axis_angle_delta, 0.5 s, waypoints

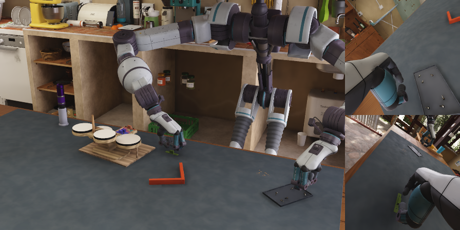R 633 -207 782, 0 0 -100, 21 98 0, 12, tips 24 35 134, 26 80 135, 9 54 93. L 781 362 830, 0 0 -100, -91 42 0, 0, tips 24 -44 134, 27 -72 136, 9 -54 93. Base. Camera 2017 472 1547, -84 -41 -37, -44 90 0

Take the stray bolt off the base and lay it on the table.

right position: 2.2 -0.3 2.9; rotation: -0.59 0.81 0.01 0.1; gripper: 1.1; thumb: 0.0 0.0 0.0; index: 0.0 0.0 0.0; middle: 0.0 0.0 0.0
left position: 0.0 0.0 0.0; thumb: 0.0 0.0 0.0; middle: 0.0 0.0 0.0
base: 0.0 0.0 0.0
